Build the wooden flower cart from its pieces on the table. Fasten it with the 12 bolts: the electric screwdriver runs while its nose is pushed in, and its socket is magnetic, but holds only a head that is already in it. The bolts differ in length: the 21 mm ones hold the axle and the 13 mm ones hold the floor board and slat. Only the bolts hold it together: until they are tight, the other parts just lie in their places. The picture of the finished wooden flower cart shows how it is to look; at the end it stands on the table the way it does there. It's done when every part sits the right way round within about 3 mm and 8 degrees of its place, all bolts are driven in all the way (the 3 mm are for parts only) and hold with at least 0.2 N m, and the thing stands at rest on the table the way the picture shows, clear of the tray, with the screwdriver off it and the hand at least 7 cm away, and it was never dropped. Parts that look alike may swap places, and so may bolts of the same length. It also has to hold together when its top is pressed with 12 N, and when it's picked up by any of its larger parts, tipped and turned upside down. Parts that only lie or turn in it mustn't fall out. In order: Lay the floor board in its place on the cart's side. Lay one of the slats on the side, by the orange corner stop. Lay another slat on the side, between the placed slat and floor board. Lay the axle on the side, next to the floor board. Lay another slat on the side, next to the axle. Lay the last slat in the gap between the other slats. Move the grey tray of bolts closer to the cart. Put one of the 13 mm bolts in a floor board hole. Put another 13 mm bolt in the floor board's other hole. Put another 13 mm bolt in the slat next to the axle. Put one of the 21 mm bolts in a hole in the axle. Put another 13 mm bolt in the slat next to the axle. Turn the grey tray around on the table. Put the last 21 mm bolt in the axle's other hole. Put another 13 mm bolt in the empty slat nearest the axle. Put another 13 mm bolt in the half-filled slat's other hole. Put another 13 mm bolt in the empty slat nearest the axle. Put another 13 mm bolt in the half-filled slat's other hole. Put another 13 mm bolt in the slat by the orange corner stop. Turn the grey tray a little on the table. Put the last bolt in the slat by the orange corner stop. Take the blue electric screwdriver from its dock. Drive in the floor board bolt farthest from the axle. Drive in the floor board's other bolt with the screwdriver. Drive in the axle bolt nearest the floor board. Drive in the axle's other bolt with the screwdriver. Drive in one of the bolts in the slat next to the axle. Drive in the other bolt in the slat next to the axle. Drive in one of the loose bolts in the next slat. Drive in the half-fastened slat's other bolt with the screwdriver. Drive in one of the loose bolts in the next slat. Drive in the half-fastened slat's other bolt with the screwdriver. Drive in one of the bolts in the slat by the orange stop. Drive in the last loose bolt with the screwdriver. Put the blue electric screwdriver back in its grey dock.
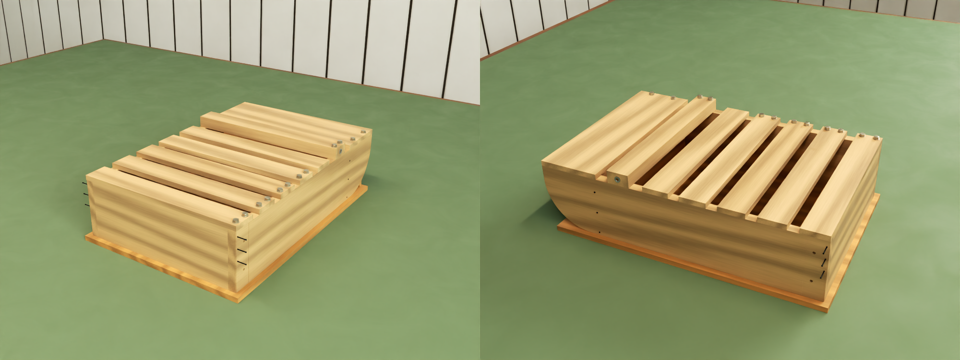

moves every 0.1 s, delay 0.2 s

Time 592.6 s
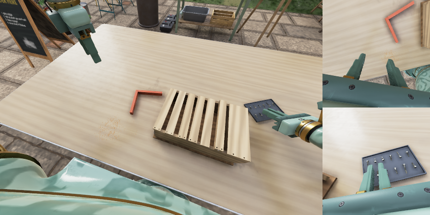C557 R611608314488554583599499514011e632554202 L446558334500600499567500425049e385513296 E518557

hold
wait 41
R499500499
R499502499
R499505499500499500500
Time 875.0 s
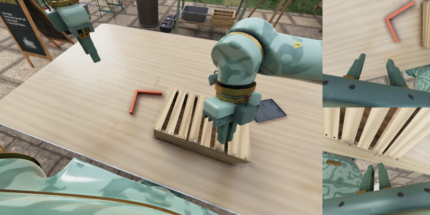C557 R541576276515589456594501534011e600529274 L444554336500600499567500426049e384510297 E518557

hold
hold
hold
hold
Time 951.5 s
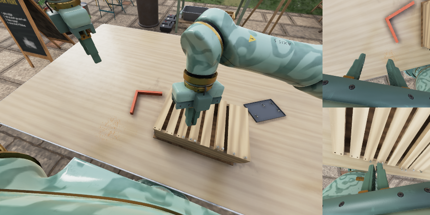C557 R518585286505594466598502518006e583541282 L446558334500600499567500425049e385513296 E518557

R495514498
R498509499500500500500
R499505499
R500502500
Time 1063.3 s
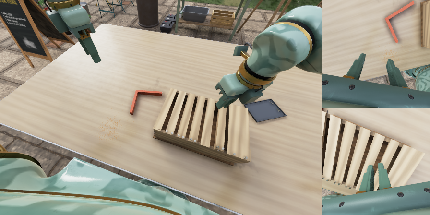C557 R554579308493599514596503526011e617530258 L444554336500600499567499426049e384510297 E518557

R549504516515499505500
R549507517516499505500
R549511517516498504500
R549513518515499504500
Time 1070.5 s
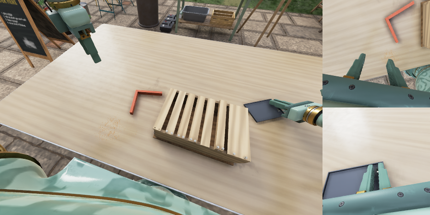C557 R628609333481555581597499523011e629556219 L444554336500600499567500426049e384510298 E518557

R499501500
hold
R500501500
hold
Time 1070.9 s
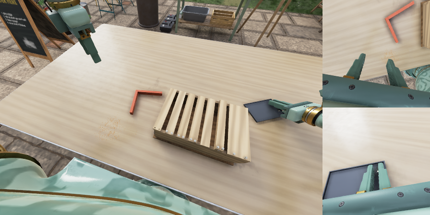C557 R627610332481555581597499523011e629556219 L444554336500600499567500426049e384510298 E518557

hold
R500500500500500500496
hold
hold
R500500499500500500497
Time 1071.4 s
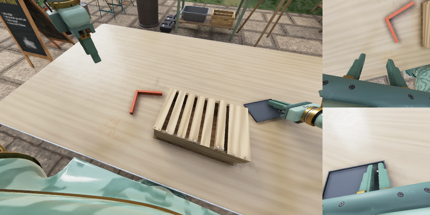C557 R627610333481555581597500523006e629557220 L444554336500600499567500426049e384510298 E518557

hold
hold
hold
hold
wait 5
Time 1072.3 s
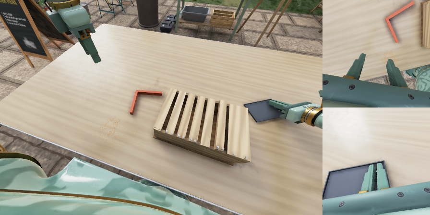C557 R627610332481555581597500523006e629557219 L444554336500600499567500426049e384510298 E518557

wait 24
R501499500
R501496500
R499492500
R495486499499500500500
R489481497497500500500
R480477495494500500500
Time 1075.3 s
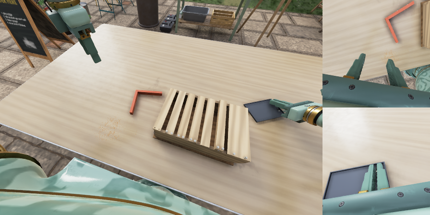C557 R627607332481556581597500523006e630554219 L444554336500600499567500426049e384510298 E518557

R471475492491500501500
R461476490488500501500
R454479488486501500500
R452480486485501500500
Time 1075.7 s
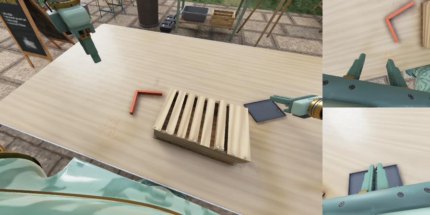C557 R615597329481565574597503523006e632546218 L444554336500600499567500426049e384510298 E518557

R452481485484501500500e500487516
R450483486484500500500
R450485486484500500500
R449486484484501500500
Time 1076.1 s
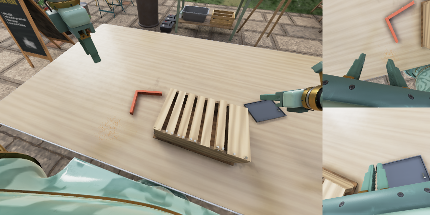C557 R595589323483580558598507520006e631541224 L444554336500600499567500426049e384510298 E518557

R448486483484501499500
R447488483484501499500
R446490484483501499500
R446491483483501499500e478484546
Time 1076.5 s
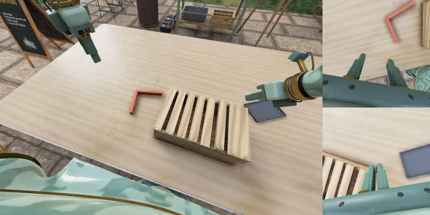C557 R574583317485591540598509515006e628537239 L444554336500600499567500426049e384510298 E518557

R446491483483501499500
R447494483483501499500
R447497483483501499500
R449498483484501499500
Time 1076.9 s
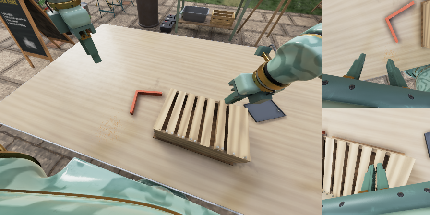C557 R552584308488598517599511510006e618534256 L446558334500600499567500425049e385513296 E518557

R449499483484501498500
R448500485484501498500
R447501486485502498500
R447501484485502498500
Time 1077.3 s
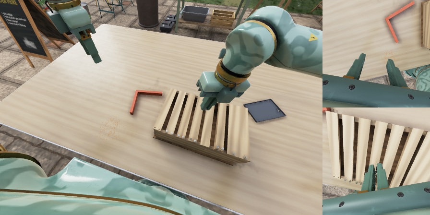C557 R530584301491599493599509506006e600533273 L446558334500600499567500425049e385513296 E518557

R448502482485501497500
R452506483485501497500
R457510485487502498500
R467512488490501499500
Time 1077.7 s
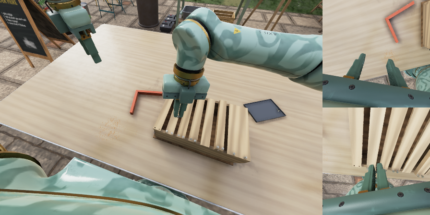C557 R508585294495596471600505501006e578535284 L446558334500600499567500425049e385513296 E518557

R477513491493501499500
R487513495496501500500
R495512498
R500509499500500500500
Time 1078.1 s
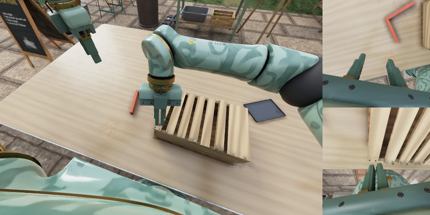C557 R497591290497591460600503499006e567540286 L446558334500600499567500425049e385513296 E518557

R501505500
R501502500
hold
hold
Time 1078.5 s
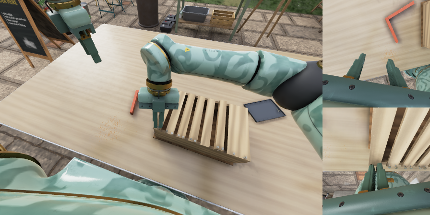C557 R497593290497591459600503499006e566541286 L446558334500600499567500425049e385513296 E518557

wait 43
R500500500
R501501500
R502502500
R502502500
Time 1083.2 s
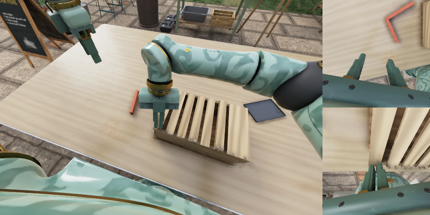C557 R497594290497591460600503499006e567541286 L446558334500600499567500425049e385513296 E518557

hold
R500501499
R500501498
hold
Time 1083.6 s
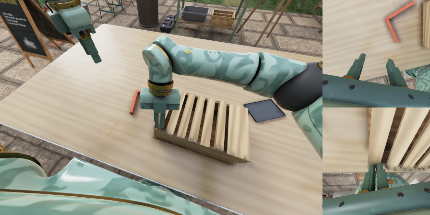C557 R498595290497591460600503499006e567542286 L446558334500600499567500425049e385513296 E518557

R500500498
hold
R501499499
R502499499
